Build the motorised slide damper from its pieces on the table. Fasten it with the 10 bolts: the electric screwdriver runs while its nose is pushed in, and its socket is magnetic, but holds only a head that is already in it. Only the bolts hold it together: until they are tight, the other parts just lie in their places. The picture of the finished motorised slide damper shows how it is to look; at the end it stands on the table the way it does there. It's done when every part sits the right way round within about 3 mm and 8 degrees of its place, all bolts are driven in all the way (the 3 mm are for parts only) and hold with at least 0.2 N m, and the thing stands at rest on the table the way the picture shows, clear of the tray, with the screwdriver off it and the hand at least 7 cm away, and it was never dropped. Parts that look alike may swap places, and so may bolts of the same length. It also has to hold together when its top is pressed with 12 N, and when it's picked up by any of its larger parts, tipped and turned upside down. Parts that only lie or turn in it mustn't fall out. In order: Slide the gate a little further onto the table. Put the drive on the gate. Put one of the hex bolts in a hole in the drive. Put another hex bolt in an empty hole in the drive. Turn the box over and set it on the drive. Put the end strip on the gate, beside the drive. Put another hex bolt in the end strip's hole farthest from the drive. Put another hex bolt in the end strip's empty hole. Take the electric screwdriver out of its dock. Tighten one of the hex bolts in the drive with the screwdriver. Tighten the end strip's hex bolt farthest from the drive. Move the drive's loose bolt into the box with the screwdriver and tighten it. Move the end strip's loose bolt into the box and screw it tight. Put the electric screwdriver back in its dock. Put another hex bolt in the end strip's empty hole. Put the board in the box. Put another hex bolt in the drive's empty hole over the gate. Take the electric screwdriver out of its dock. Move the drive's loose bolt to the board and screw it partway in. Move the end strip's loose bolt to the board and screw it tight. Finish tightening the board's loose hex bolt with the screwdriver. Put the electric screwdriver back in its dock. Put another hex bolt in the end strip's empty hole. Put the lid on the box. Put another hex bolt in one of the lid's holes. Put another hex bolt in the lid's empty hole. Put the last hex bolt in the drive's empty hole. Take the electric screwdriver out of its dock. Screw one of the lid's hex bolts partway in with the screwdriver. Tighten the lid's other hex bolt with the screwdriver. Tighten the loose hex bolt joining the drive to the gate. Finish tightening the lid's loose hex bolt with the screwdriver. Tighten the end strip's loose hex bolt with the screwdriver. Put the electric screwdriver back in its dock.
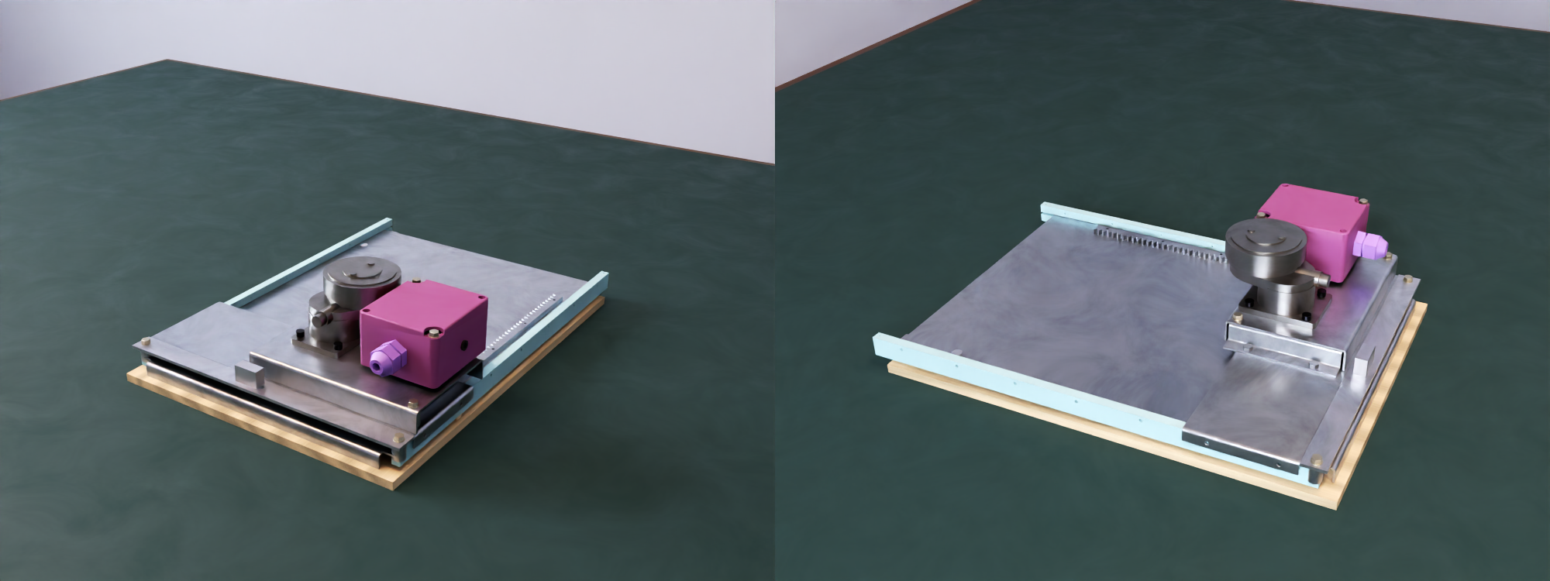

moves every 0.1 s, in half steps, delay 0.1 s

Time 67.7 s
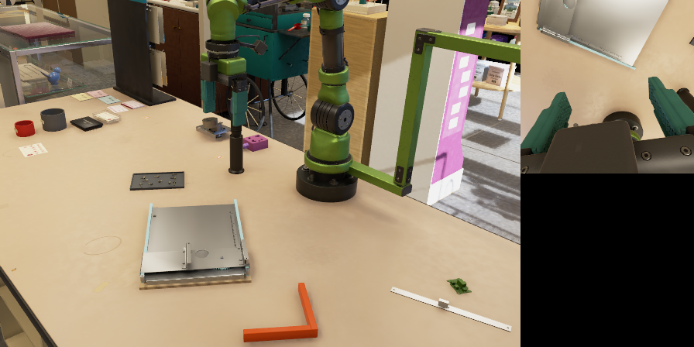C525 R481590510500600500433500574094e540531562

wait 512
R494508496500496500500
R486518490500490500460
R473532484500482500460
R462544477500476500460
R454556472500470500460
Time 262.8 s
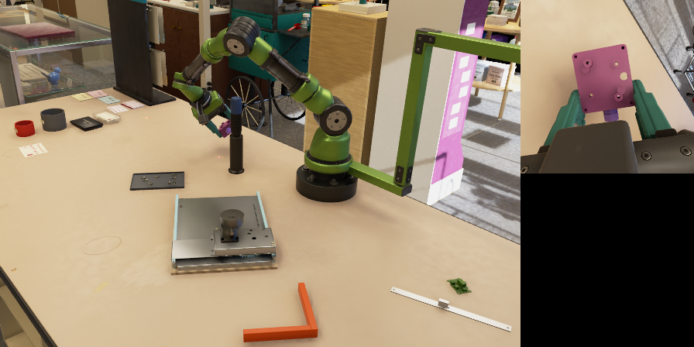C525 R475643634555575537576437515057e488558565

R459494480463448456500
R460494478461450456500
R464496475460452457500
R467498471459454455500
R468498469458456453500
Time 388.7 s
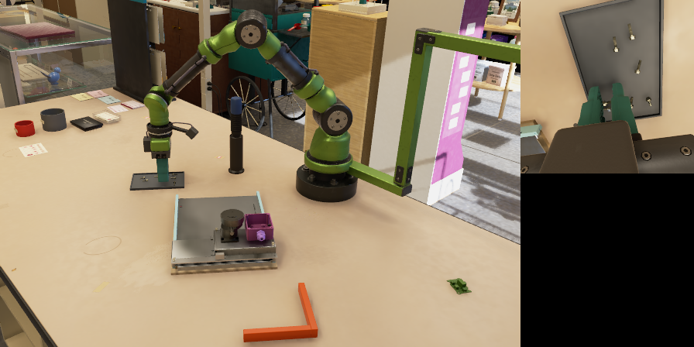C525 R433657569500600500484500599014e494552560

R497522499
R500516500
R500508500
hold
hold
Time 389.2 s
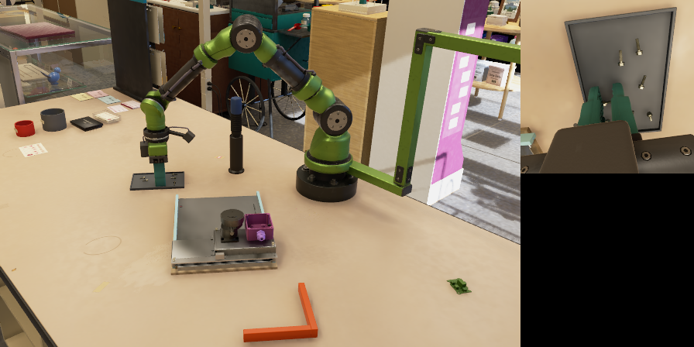C525 R432661569500600500479500598014e492555561

hold
hold
R500502500500500500515
R500502500500500500506
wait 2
R502502499
hold
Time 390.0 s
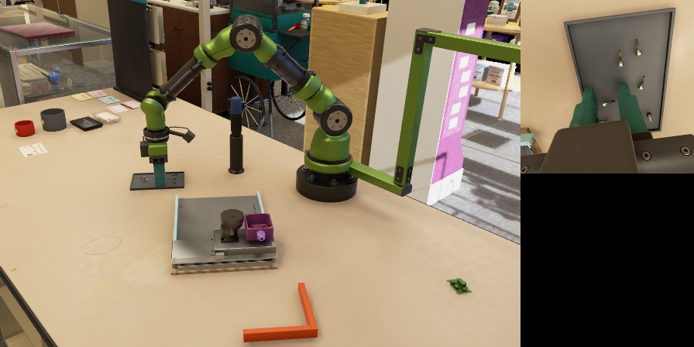C525 R432661569500600500479500598020e492555561

hold
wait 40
R500494500
R502484499
R501476502506490500500
R499480504515476501500
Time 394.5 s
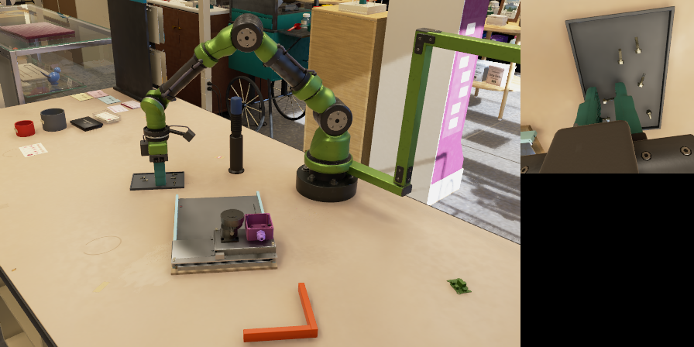C525 R432659569500600500479500598020e492554561

R498484507524462502500
R500484506534450501500
R501480504539444497500
R501480504542442492500
R501482504542442487530
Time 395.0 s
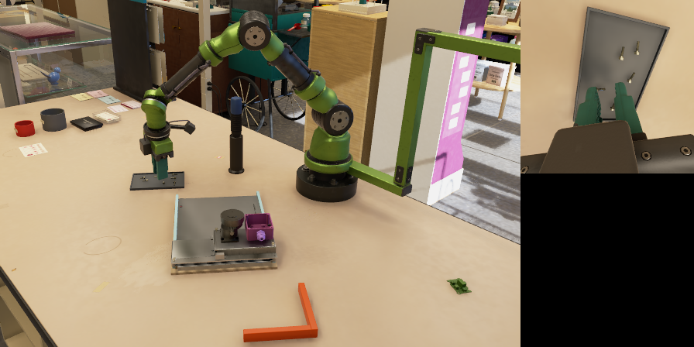C525 R432654570495597524444477580020e497551553

R503482501543444483500
R504480501543446479500
R504482501546448475500
R504484499547452471500
R505484496546454469500
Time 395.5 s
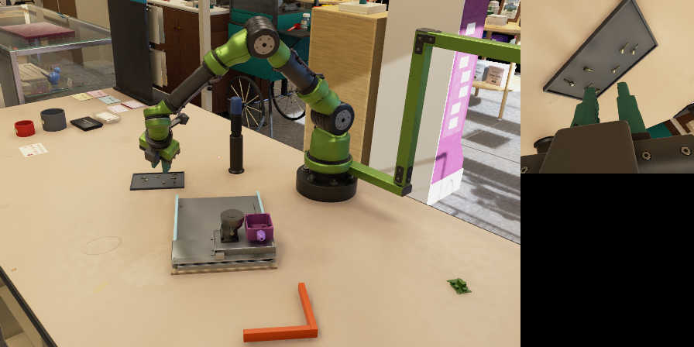C525 R433649571488581558409467526033e500554540

R505486496546460467500
R505492496543466466500
R503500497532474472500
R502508499521484482500
R501510502512492492500
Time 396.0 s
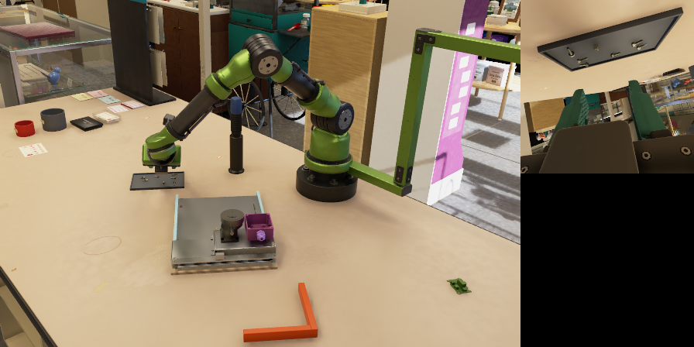C525 R434646570483557581402495483050e501561528

R500506500505496496500
hold
hold
hold
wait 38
R500506500500500500463
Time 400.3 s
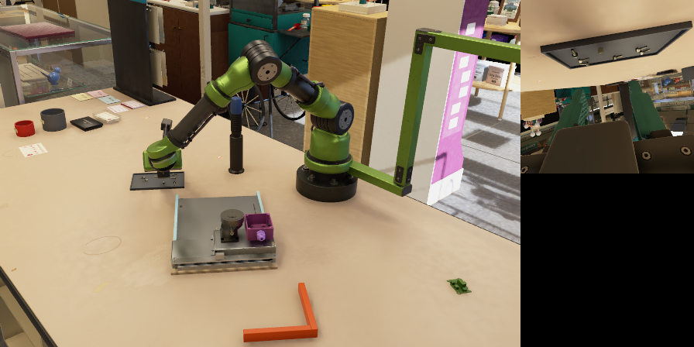C525 R434647570482553583402500479050e501563526

R500518500
R500526500
R500528500
R500526500
R502526499
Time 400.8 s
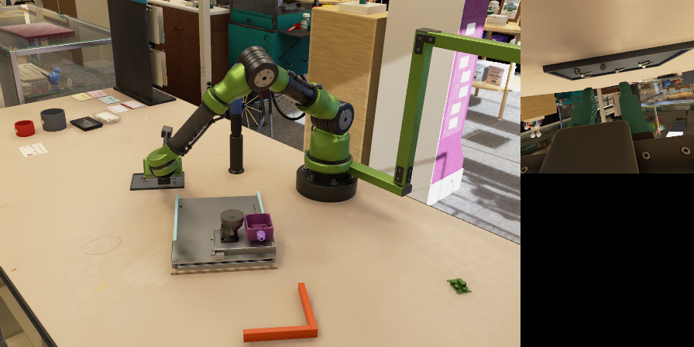C525 R434653570482552583402500479022e499566525

R500524500
R500516500
R500510500
R500510500
R500508500
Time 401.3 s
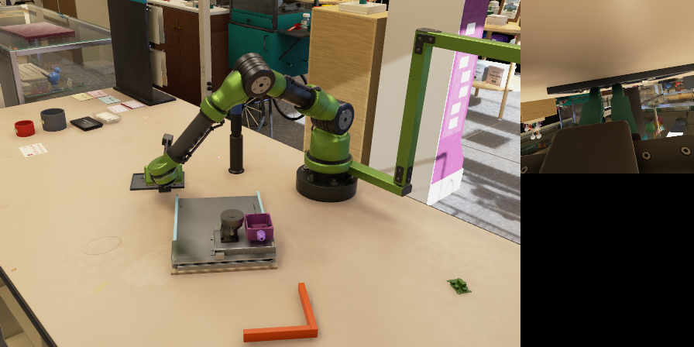C525 R434658570482553583402500479013e497570524

R500506500
hold
R502506499500500500487
hold
hold
hold
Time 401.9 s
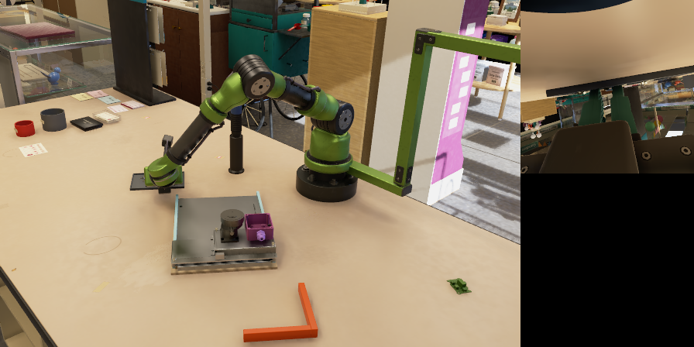C525 R434658570482552584402500479013e497571523

hold
hold
hold
R500506500497500499500
hold
hold
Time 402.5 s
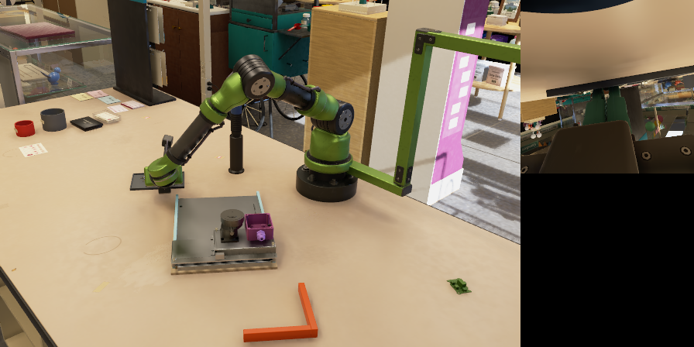C525 R434658570482552584402500479006e497571524

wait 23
R502504499
R502494499
R502480499
R498450501499502503500
R498424501498504507500
R504410499497506510500
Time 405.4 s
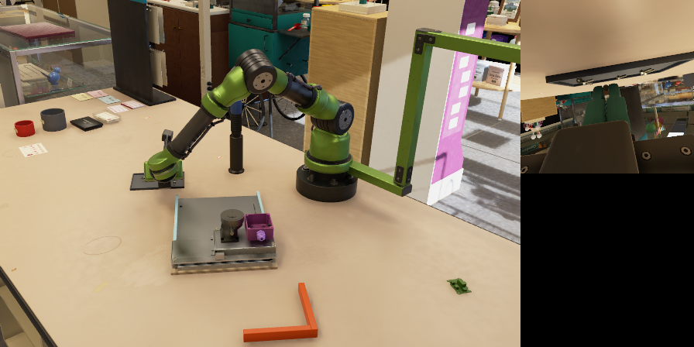C525 R434653570482553583402499479006e499567525

R509404495493508511500
R523408488491514518500
R543418477488520527500
R560438464485528535500
R571456456480534541500
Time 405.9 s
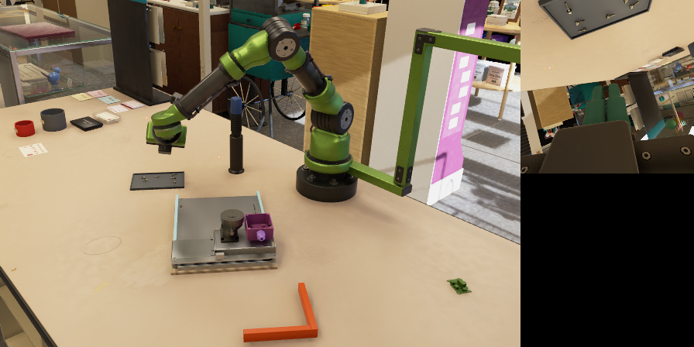C525 R439628567482557580402482491006e512550531

R580472451478536546500
R585482447476540547500
R584490443476544547500
R582492438476544547500
R581494434473546545500
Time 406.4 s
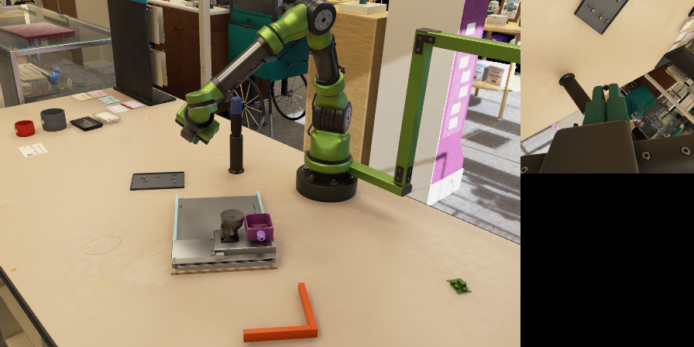C525 R461620554482566573422446531006e530538538

R578496433473548545500
R575500425475550543500e536490511
R572502420474552541500
R568502415474554541500
R565502412474554541500
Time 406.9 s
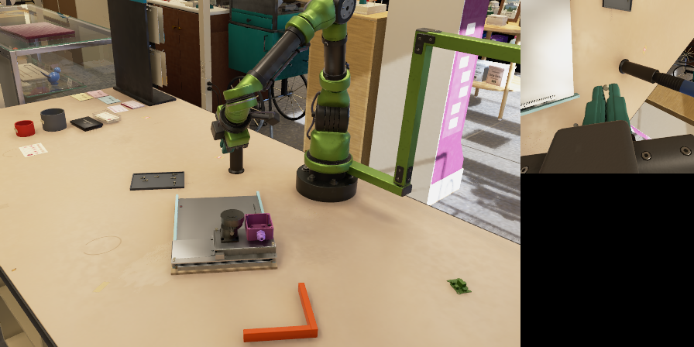C525 R483619534483576562472436571006e541534544

R561504409473554539500
R556506406473556537500
R550506406474556535500
R543508405473556533500
R539510404474558530500
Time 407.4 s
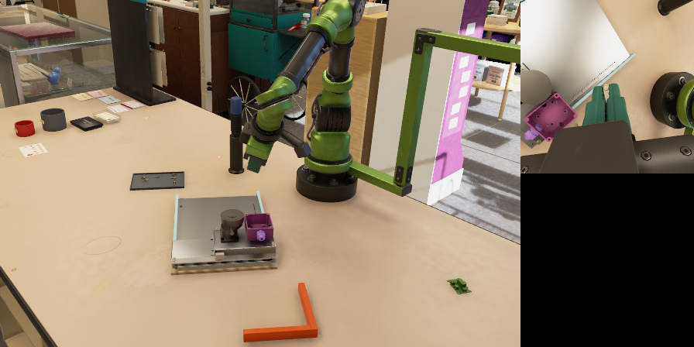C525 R499620510483585551535457583006e546536539

R534514403474558528500e508522457
R530522403476556528500e501526455
R526534404477554525500
R517558422479546520500
R510580444484536514500
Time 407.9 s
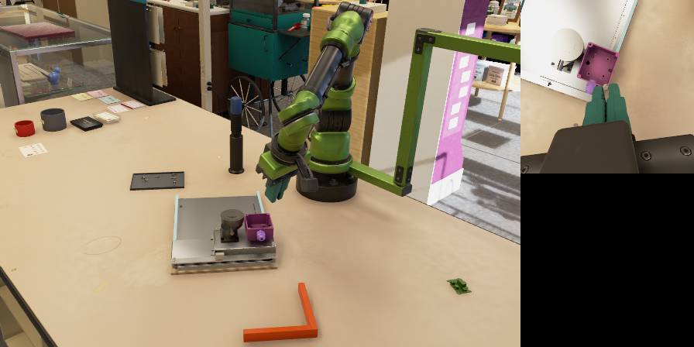C525 R509625483484591539582490557006e549543526

R504594469488524508500
R500596487491514505500e494530466
R497576497495506504500
R498552501498502501500
R501530502
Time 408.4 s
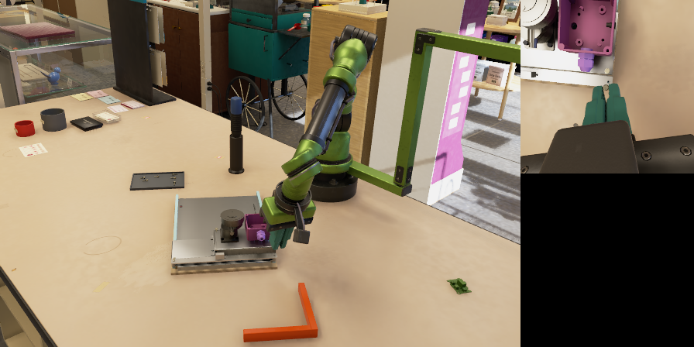C525 R511648475484593533592502539006e549552514

R501518502
hold
hold
hold
hold
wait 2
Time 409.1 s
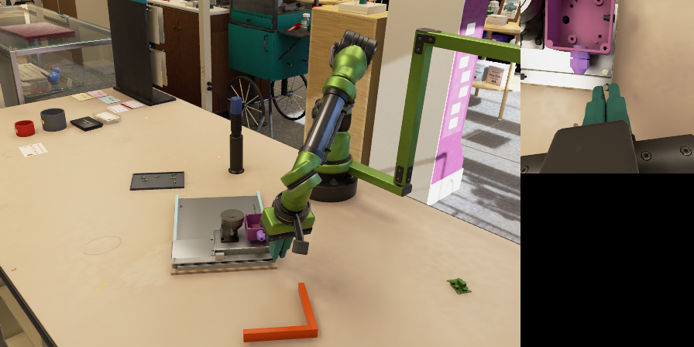C525 R511652475485593533592501539006e549554513

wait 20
R500502500
R500504500
R501506502
hold
hold
hold
hold
hold
hold
hold
hold
hold
hold
R500502500
R500504500
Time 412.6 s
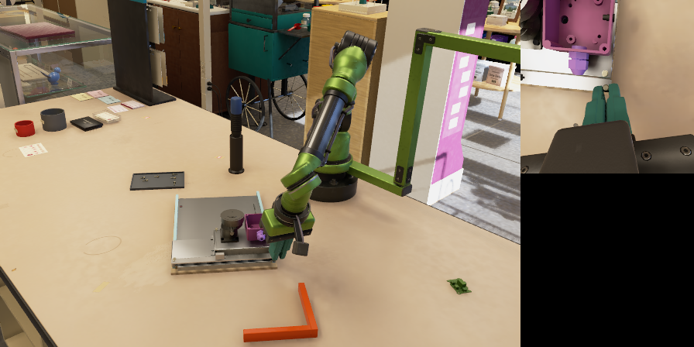C525 R511653475485593533592501539006e549554513

hold
hold
hold
R500502500
R500504500
R501504502
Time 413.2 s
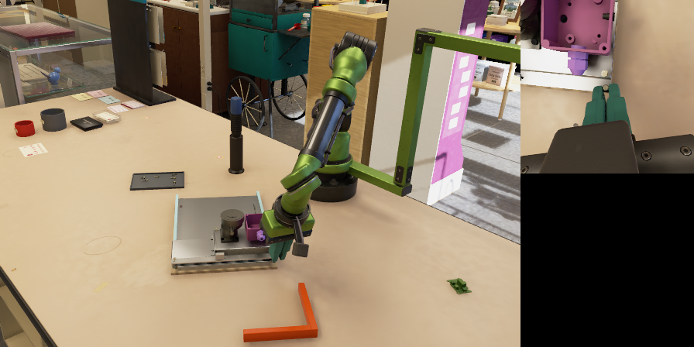C525 R511654475485593533592501539006e549555512

R501504502
R500504500
hold
hold
hold
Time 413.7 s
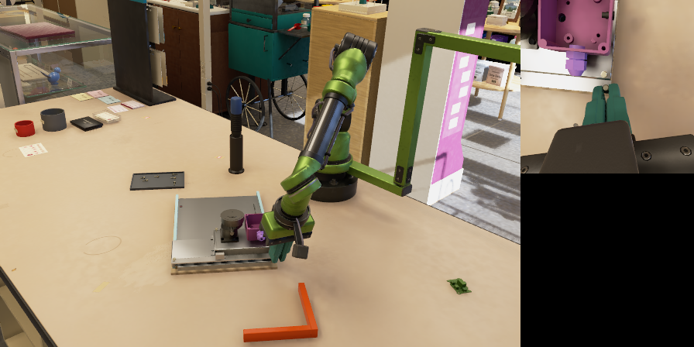C525 R511655475485593533592501539006e549555512

hold
hold
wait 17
R497500499
hold
hold
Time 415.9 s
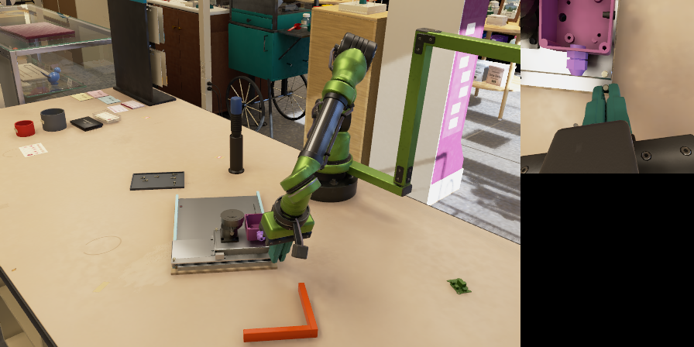C525 R511655475485593533592501539006e549555512

hold
hold
hold
hold
hold
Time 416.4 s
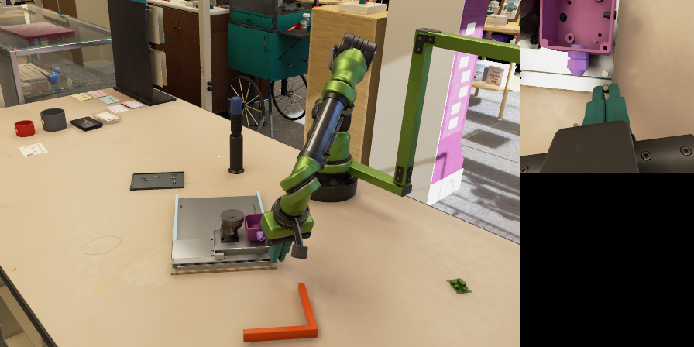C525 R511655475485593533592501539006e549555512

hold
hold
hold
R500500500500500500514
R500500500500500500504
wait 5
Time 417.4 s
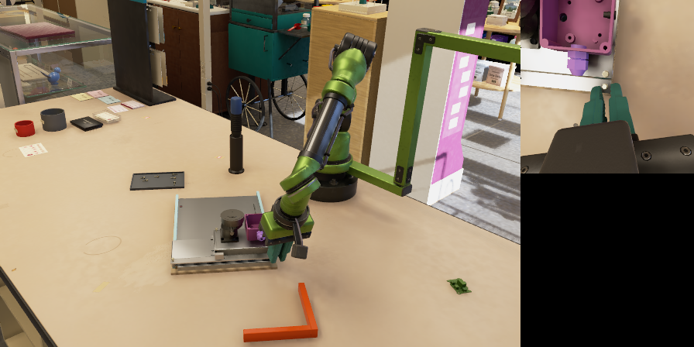C525 R511655475485593533592501539010e549555512

hold
hold
hold
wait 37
R500492500
R500478500
